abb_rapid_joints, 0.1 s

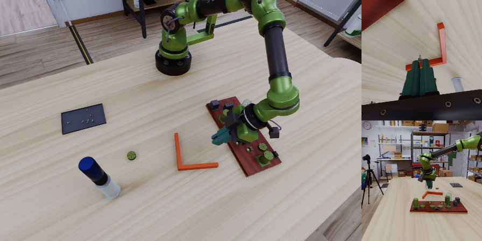R joints -27 56 -53 76 -10 87 76, 466 -115 95, -24 -41 -88, 86 -51 0, 5. Camera 622 -380 588, -45 34 -83, 52 85 7
MoveAbsJ [-26.9,56.0,-53.0,75.8,-10.2,86.6,76.3], vmax, fine, tool0;
g_MoveTo 5.0;

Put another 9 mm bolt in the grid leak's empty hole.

MoveAbsJ [-30.5,57.1,-51.2,72.7,-11.5,87.0,75.3], vmax, fine, tool0;
g_MoveTo 6.0;
